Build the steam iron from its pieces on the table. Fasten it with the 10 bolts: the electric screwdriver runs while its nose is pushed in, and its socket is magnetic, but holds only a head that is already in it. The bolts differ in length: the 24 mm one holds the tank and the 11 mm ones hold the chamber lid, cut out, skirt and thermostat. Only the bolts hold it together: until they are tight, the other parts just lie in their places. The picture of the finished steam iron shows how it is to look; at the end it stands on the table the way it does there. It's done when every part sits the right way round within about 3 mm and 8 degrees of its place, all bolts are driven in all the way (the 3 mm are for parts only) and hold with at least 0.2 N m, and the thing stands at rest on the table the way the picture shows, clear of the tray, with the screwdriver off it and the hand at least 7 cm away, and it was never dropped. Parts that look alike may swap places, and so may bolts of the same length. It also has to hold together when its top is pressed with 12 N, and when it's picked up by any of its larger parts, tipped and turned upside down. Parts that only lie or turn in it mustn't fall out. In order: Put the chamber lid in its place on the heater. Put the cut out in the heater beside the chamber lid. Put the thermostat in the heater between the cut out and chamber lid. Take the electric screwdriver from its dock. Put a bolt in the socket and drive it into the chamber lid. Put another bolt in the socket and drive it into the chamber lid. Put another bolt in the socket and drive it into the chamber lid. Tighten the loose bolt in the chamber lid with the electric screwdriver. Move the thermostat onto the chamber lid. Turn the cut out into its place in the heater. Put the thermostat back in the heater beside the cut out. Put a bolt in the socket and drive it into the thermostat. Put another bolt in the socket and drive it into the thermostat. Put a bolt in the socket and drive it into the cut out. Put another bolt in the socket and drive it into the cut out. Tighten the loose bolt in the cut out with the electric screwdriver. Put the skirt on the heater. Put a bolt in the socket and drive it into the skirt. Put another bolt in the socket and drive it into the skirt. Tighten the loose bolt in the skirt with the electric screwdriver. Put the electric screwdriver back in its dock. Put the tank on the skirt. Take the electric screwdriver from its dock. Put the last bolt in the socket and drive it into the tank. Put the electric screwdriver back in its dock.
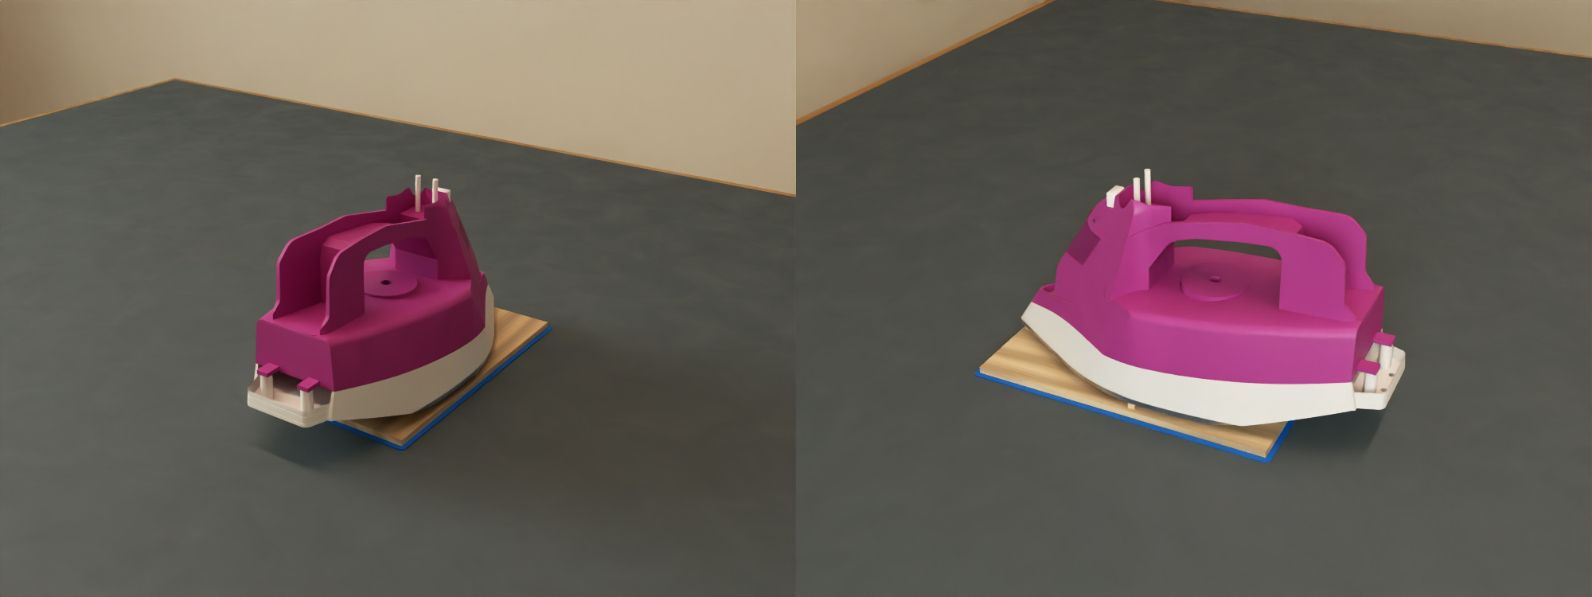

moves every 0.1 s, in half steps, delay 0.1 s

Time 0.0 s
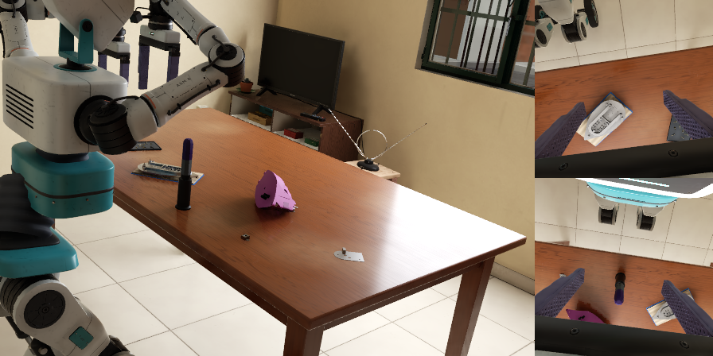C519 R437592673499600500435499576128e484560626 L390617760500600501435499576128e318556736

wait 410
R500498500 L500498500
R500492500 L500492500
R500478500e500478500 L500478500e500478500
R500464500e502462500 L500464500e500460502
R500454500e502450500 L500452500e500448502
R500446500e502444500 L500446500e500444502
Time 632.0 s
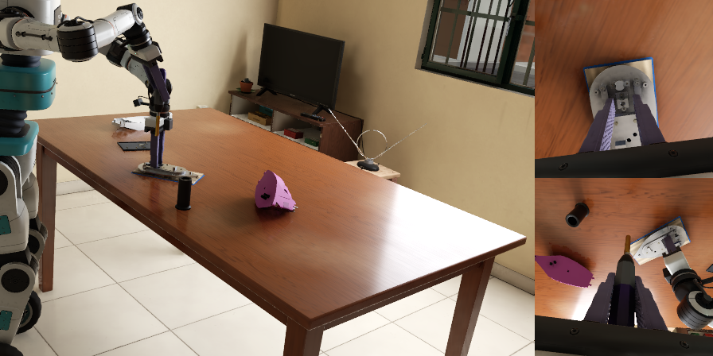C519 R435606725537589526444499583029e394558636 L428676768501600502524498597031e380593825

L498462500
L500460502e501488508
L502470500
L500486500
hold
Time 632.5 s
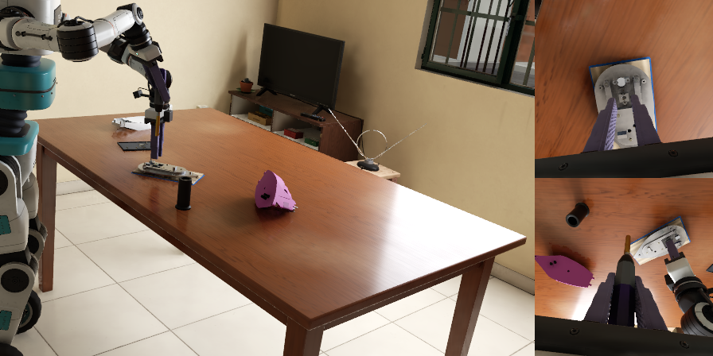C519 R435606725537589526444499583029e394558636 L428669768501600502524498597024e381590827

hold
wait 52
L500500502500498500503
L497498510500494498500
L492496523502490496496
L484496547503480494500
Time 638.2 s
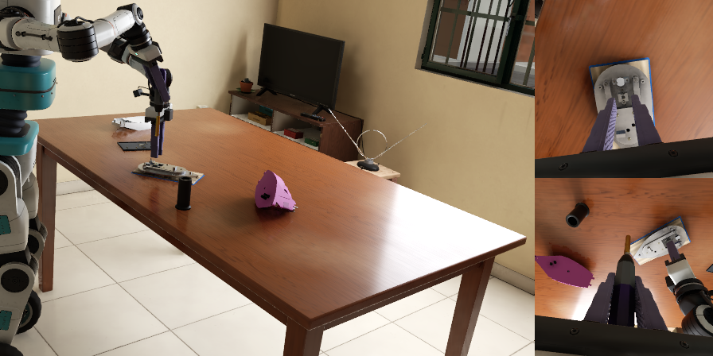C519 R435606725537589526444499583029e394558635 L427668769502600502522498598027e381590828

L478494566505470492490
L472496586505460490500
L468496596505456488497
L464500593505454488500
L466502587505454488497
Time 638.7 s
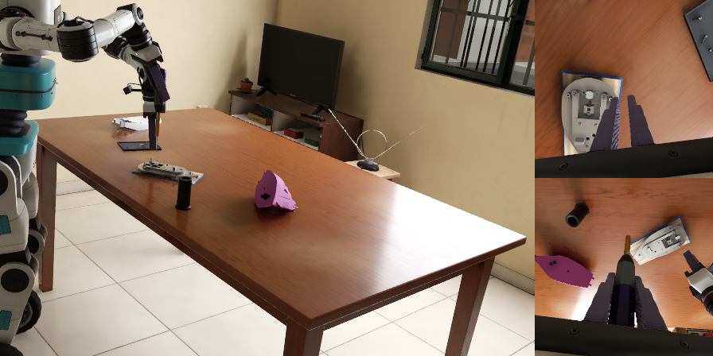C519 R435606725537589526444499583029e394558635 L421667788509599507492494599014e372589846

L466506587507454487500
L466508589507450485500
L468514594508446483500
L467520598508444481500
L470520588508450483500
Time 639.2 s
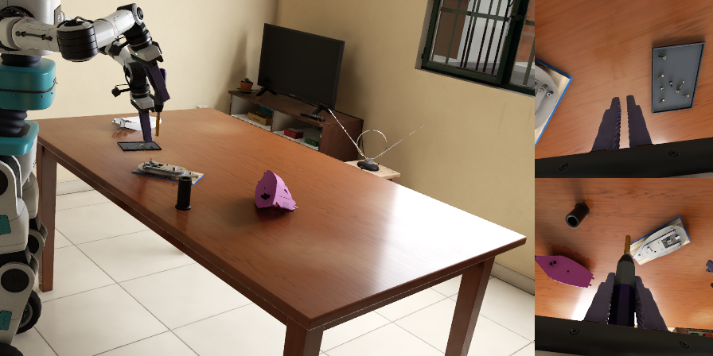C519 R435606725537589526444499583029e394558635 L413668813518597519447493584011e358589862

L476518572505458484503
L484512551505470488500
L491508531505480492500
L495504514502490496500
L498500504500498498503
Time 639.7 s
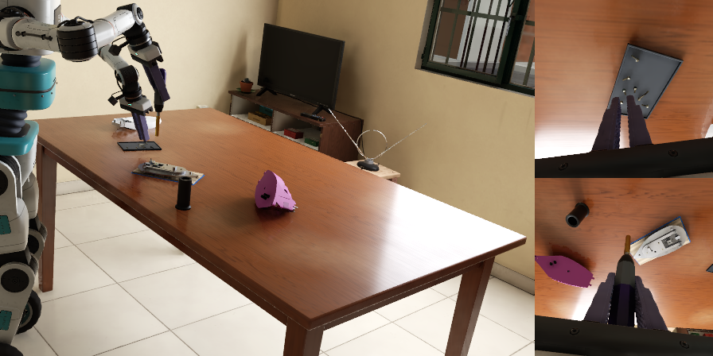C519 R435606725537589526444499583029e394558635 L407672831522593530420499561011e347591868

L500500500500500500495
hold
hold
L500498500500502500504
hold
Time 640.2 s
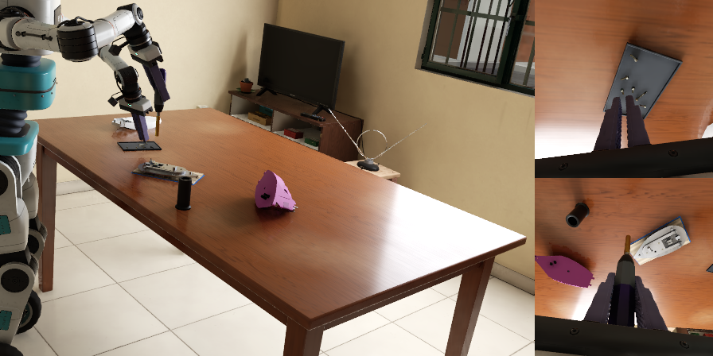C519 R435606725537589526444499583029e394558636 L407672832522593531420499559009e347591868

L500500500500500500500
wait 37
L500502500
L504510504500496500500
L505520508500494500500
L507526513500492500500
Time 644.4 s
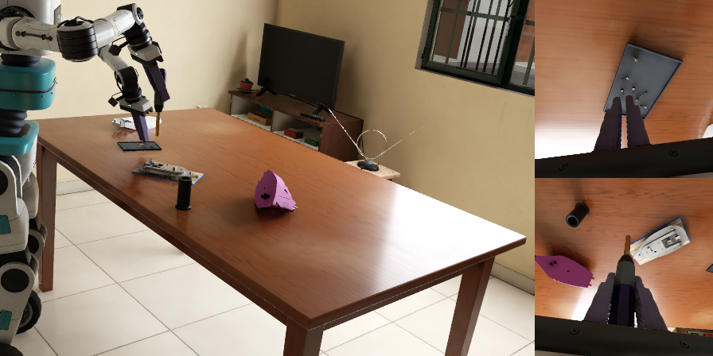C519 R435606725537589526444499583029e394558636 L407673832522593531419499559008e347591868

L507530515500492500500
L505524508
L502516502500498500500
L500510500
L500506500
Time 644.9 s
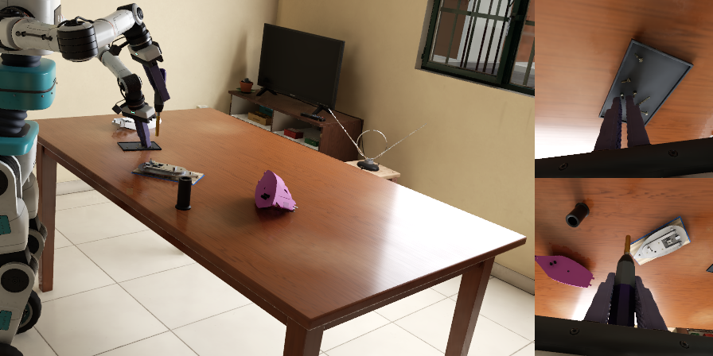C519 R435606725537589526444499583029e394558636 L408680835520593532416499555008e348594867

hold
L500504500500500500492
hold
hold
hold
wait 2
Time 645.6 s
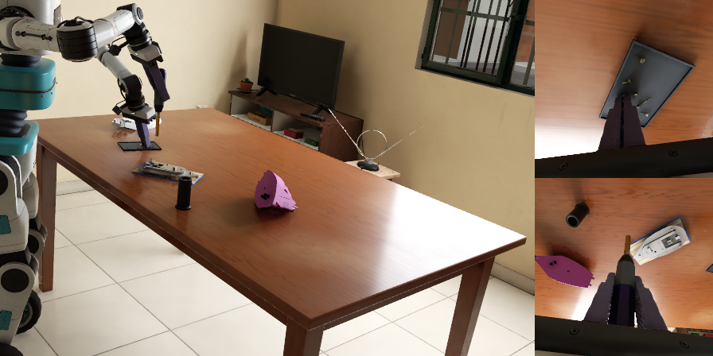C519 R435606725537589526444499583029e394558635 L409680834520592533416499554002e348594866

hold
hold
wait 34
R498498502 L500500502
R493494509498496504500 L500494502
R486488521495488512500 L498484500498500500500
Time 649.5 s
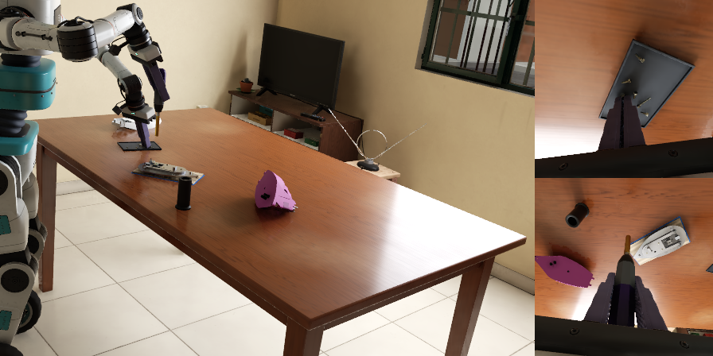C519 R435606725537589526444499583029e394558636 L408680835520593532416499554002e348594866

R475482538492480519500 L498472496490498499500
R463478553490474523500 L497468492478496500500
R456476566492472523500 L493472485462494501500
R453478574494472520500 L490478479450490502500
R455482580497476514500e533478577 L488484473439488505500
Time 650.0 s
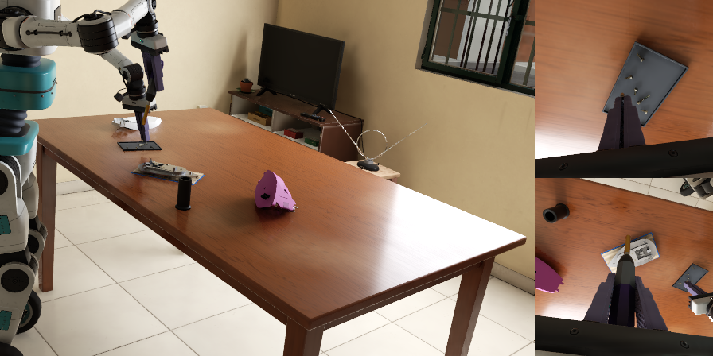C519 R426601739513596525428492569029e402554648 L407673832519597513414510550002e342589871

R459486583499482508500 L487484469433486506500
R462492587502488504500 L489480469431484508500
R462496591504490500500 L491478469435482508500
R466500591506494495500 L493478467439484511500
R470502592507496493500 L493476467441484511500
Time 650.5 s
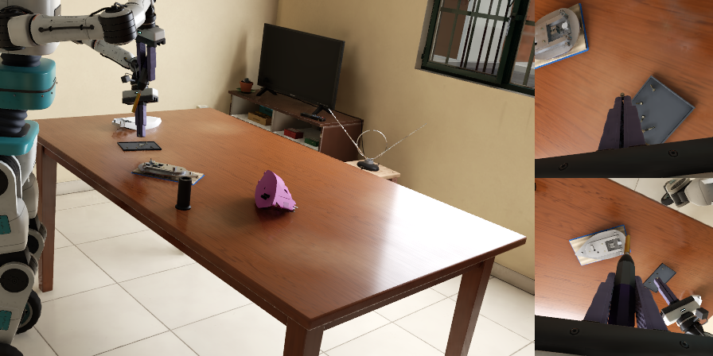C519 R416599763505596526420488558029e410550670 L404669823513590458407526525002e328585878

R474504592509496491500 L493472465441484513500
R474506592509498489500e500488572 L493468465439484515500
R472506592509500487500 L493462461437486515500
R472502594509500485500 L496458457434488516500
R472504590509500485500 L496452457432492516500
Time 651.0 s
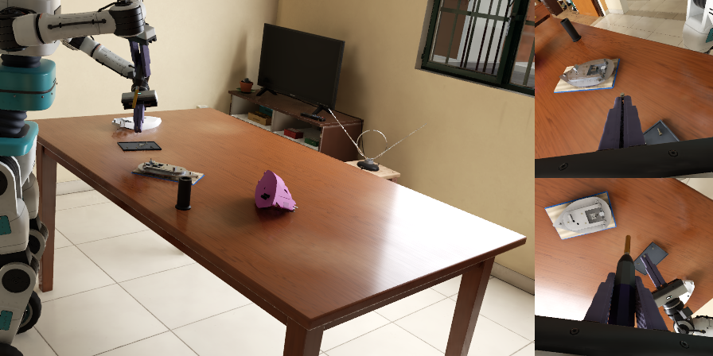C519 R408601788514594533418493556029e411548691 L402660813513554417402519498002e324591877

R475510580509502485500 L496448457435494514500
R479512562507502487500 L497452464443498513500
R484512543505500490500 L497460470451502512500
R492512523 L498470478465502509500
R497510508502500498500 L499482486480502504500
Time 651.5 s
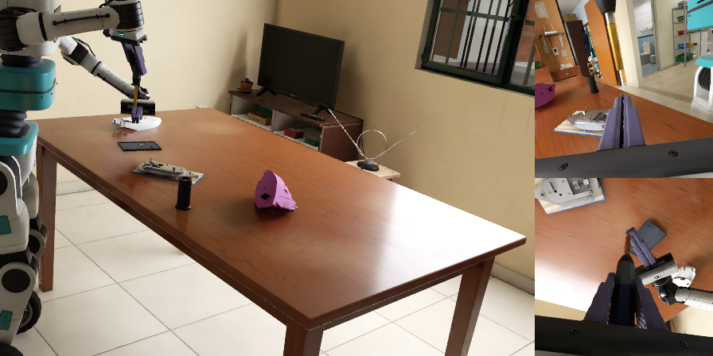C519 R402604806525589537417499556029e408546709 L401648803511506401401502489002e328604869

L499492494
hold
R500498500
hold
hold
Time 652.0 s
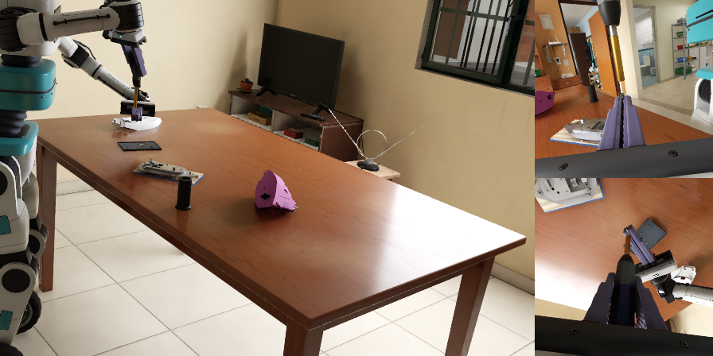C519 R402605806525589538417499556029e408547709 L401646802510500401401500490002e329606868

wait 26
L500494498500500500509
L499484494
L497478494
L498478496
L500480498
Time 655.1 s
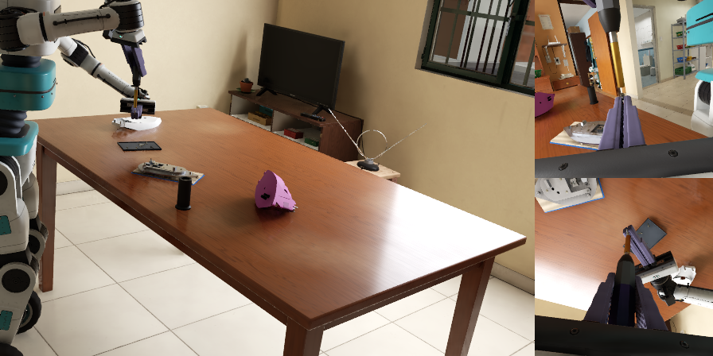C519 R402605806525589538417499556029e408547709 L400644801510501401401500490002e328605869

L502482500498500500509
L500486502
L500486502
L502490502498500500509
L502492504
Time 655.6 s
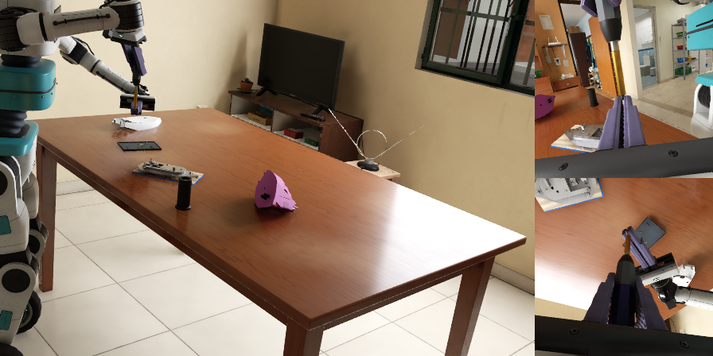C519 R402604806525589539417499556029e408547709 L400640801510501401401500490003e327603870

hold
L500494504
hold
hold
hold
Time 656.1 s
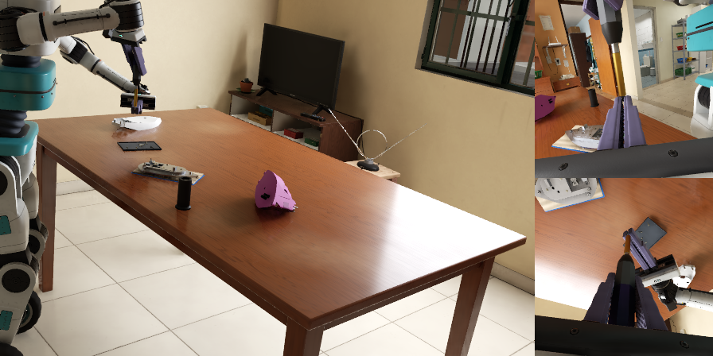C519 R402604806525589539417499556029e408547709 L400640802510501401401500490003e327603870

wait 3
L500498500500500500490
L500496500
L500492500
L500490500
L502488502
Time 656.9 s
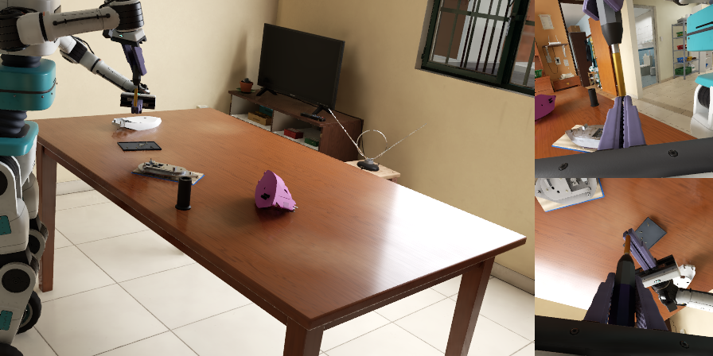C519 R402604806525589538417499556029e408547709 L400639802510501401401500490002e326603871

L502488502
hold
L502494502
hold
L500496502
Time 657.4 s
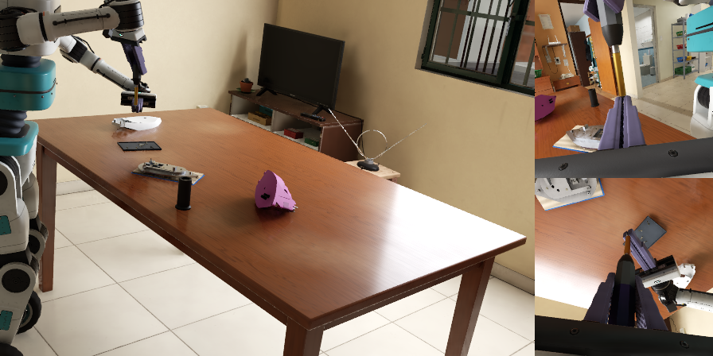C519 R402604807526588539417499556029e408547709 L401638803510502401401500490002e326602871

hold
L498502502
L498508500
L498506498
L498502500
hold
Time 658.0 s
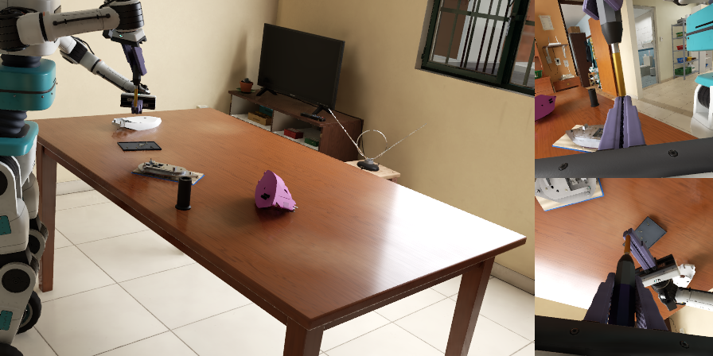C519 R402604806525589539417499556029e408547709 L400640802510501401401500490002e327603870

hold
L498500502498500500500
hold
L500498500
hold
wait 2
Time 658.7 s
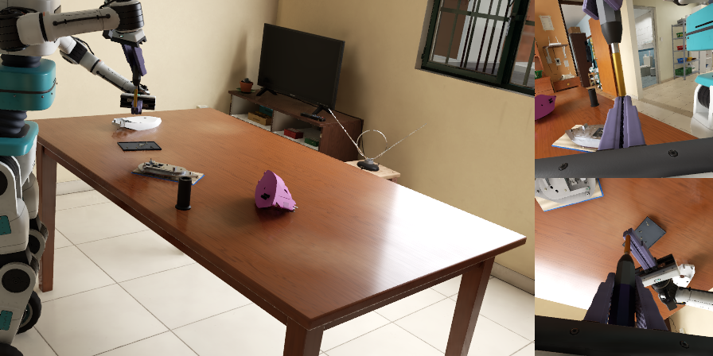C519 R402604806525589539417499556029e408547709 L400640802510501401401500490002e326603870

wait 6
L500506502
L498516500
L498526500
L498530498
L498520498
L498508498
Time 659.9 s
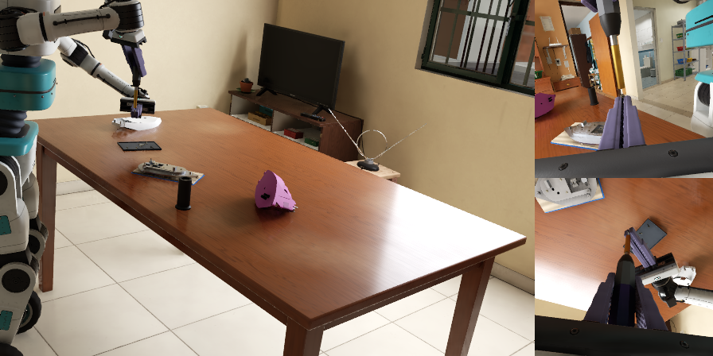C519 R402605806525589538417499556029e408547710 L400644802510500401401500490002e328606868

hold
hold
hold
L500500500
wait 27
L500498500500500500509
L500490496
L503482494
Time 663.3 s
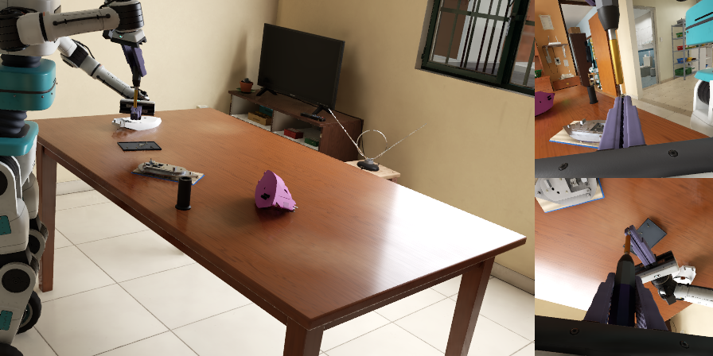C519 R402605806525589538417499556029e408547709 L400645802510500401401500490002e328606868

L502482496e499484510
L500484498
L500484500500500500509
L500486500
L500488500
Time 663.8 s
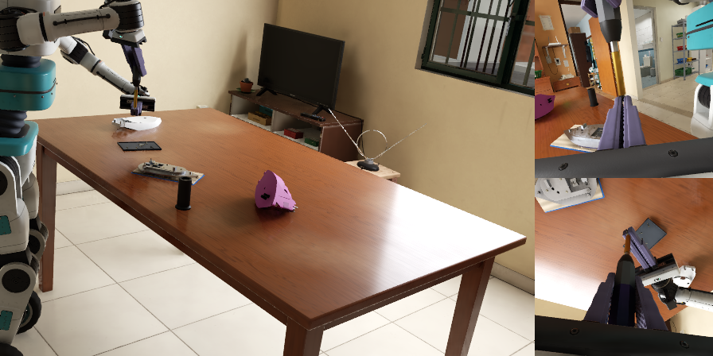C519 R402605806525589538417499556029e408547709 L400641801510501401401500490002e327603870

L502488502
hold
L502492502
R498506498
L502494502
hold
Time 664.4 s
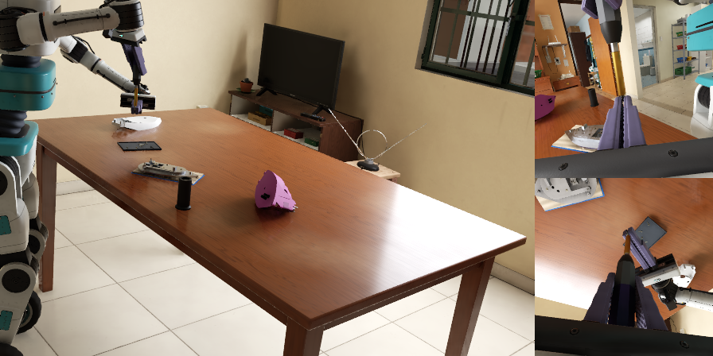C519 R402604806526589539417499556029e408547709 L400640802510501401401500490003e327602871

hold
hold
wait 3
L500496500498500500490
L500494502
L500492502
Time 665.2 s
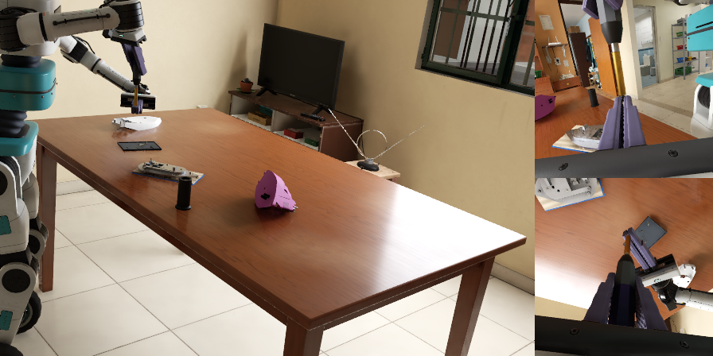C519 R402604806526588539417499556029e408547709 L401639802510501401401500490003e327602871

L500488502
L500486502
hold
hold
L502492502
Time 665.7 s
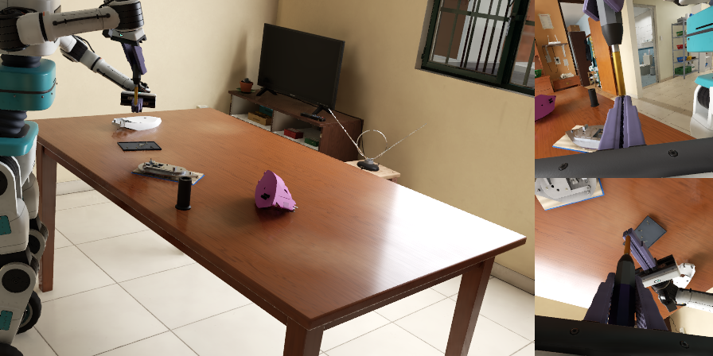C519 R402603807526588539417499556029e408546709 L400638802510502401401500490002e326601871

hold
L500494502
L498498502
L496504500
L496508498
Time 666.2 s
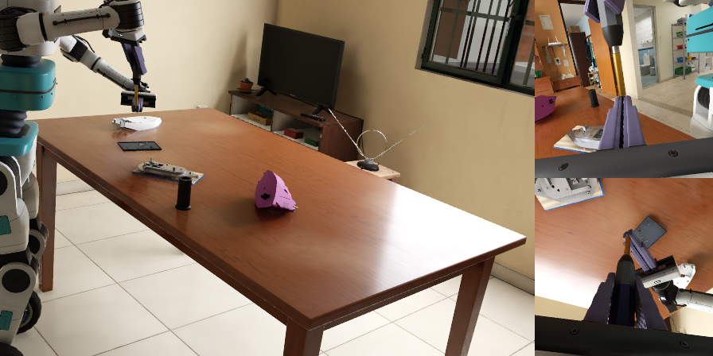C519 R402604807526588539417499556029e408546709 L401638803510501401401500490002e327601871

L498506498
hold
L498500500
hold
hold
hold
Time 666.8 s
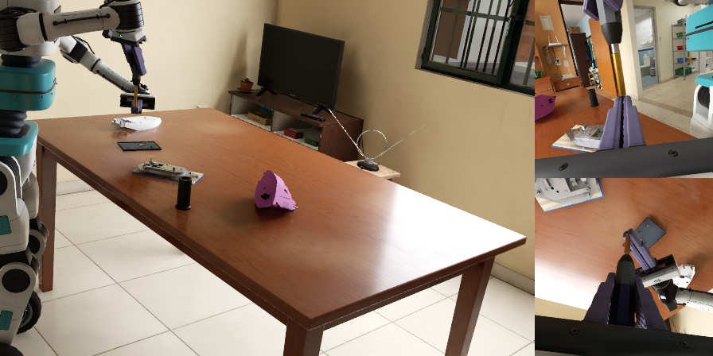C519 R402604806525589539417499556029e408547709 L400640802510501401401500490002e327602871

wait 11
L500502500
L500512500
L500522500
L498530502
L498526502
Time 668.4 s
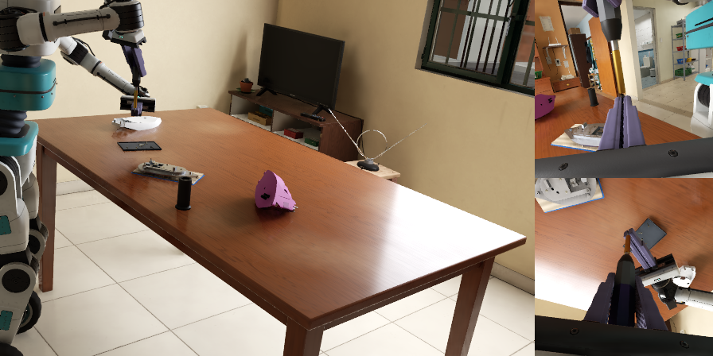C519 R402605806525589538417499556029e408547709 L400643802510500401401500490002e328604870

L500514500
hold
hold
hold
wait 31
L498496498500500500509
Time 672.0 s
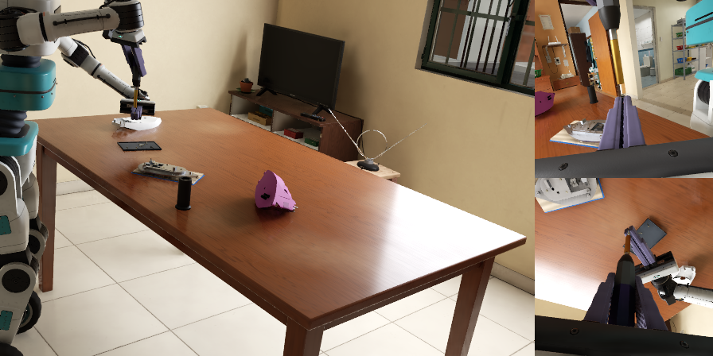C519 R402605806525589538417499556029e408547709 L400645802510500401401500490002e328605868

L499488494
L499482494
L500482496
L500484496
L500486498500500500509
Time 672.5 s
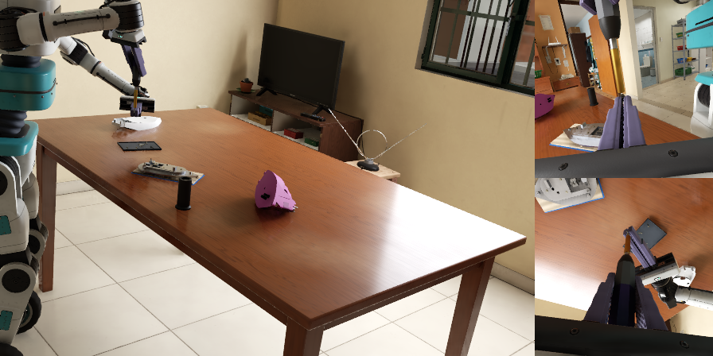C519 R402605806525589538417499556029e408547709 L400642801510500401401500490002e327604870

L502490500
L502490502
L502490502
hold
L500494504
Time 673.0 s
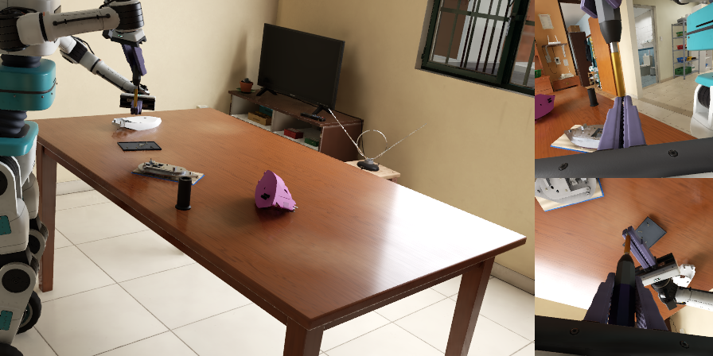C519 R402604806525588539417499556029e408547709 L400640801510501401401500490003e327603871

L500496504
L500496504
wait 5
L500496502498500500490
hold
L502494502
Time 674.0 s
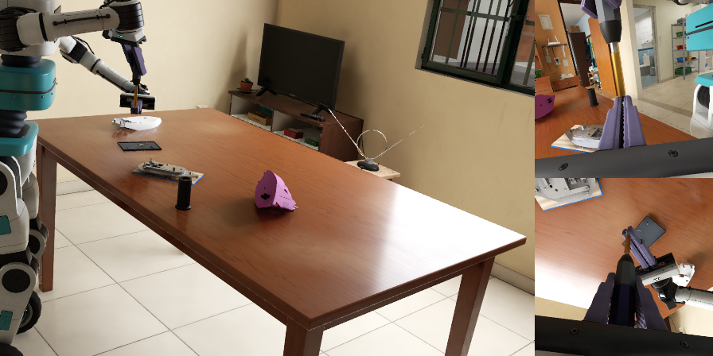C519 R402604807525588540417498556029e408547709 L400640802510501401401500490003e326602871

L502490504
L501486506
L501486506
L502488504
L502490504
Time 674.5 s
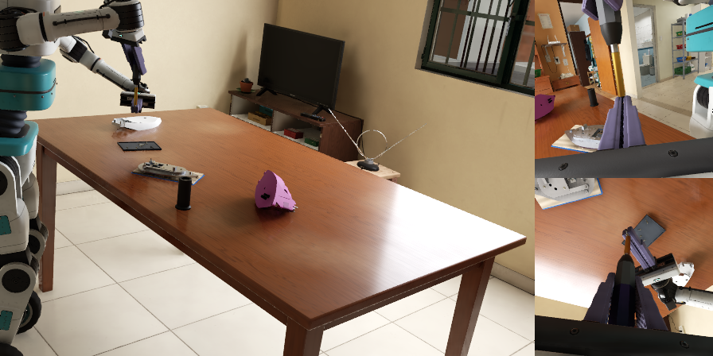C519 R402604807525588540417498556029e408547709 L400639802510502401400500490002e326602871

L503490506
hold
L502492504
L500496502
L500504502
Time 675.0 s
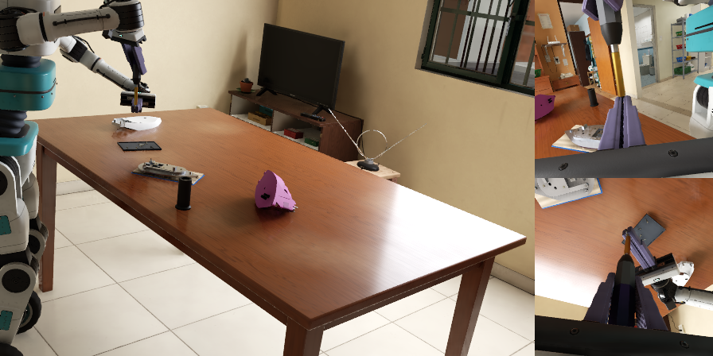C519 R402604807525588541417498556029e408547709 L400639802510502400400500490002e326602871

L500506500
hold
L500496502
hold
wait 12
L500500502
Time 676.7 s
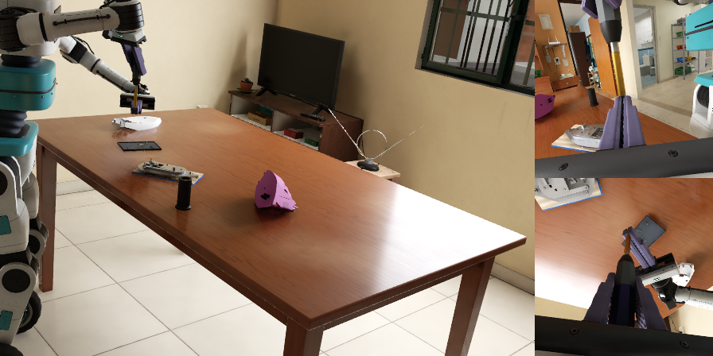C519 R402604807525588540417498556029e408547709 L400640802510501401400500490002e326603871

L500510504
L500518504
L498526502
L498526500
L498516498
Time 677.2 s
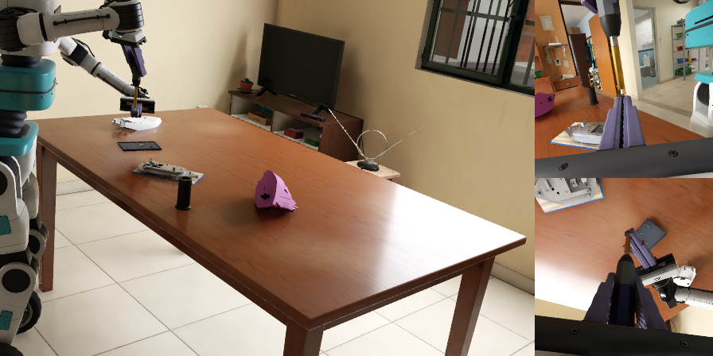C519 R402605806525589538417499556029e408547710 L400644803510500401401500490002e327605869

hold
hold
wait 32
L500498500500500500509
L502490496
L505482492
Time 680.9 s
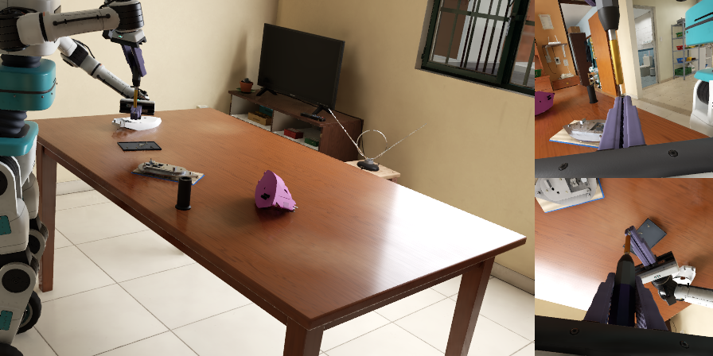C519 R402605806525589538417499556029e408547709 L400645803510500401401500490002e328605868

L505482494
L502484498
L500486500500500500509
L500488500
L500488500
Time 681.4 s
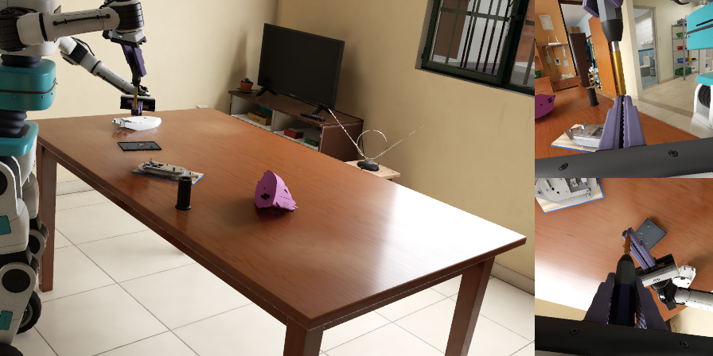C519 R402605806525589538417499556029e408547709 L401641802510501401401500490002e327604870

L500488500
hold
L502494502
hold
hold
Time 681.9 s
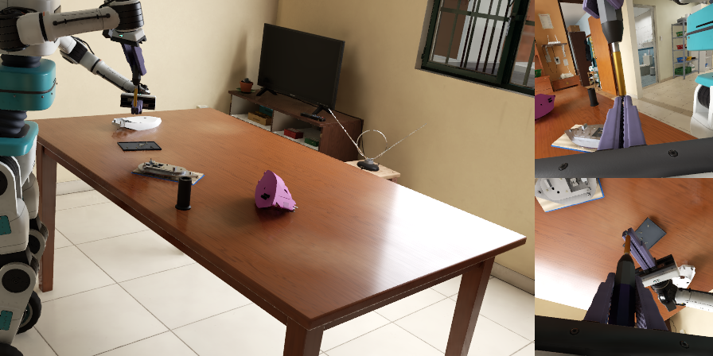C519 R402604806525589538417499556029e408547709 L401640802510501401400500490003e327603870

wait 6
L500496500498500500490
L500494502
L500490502
L500486502
L500486502
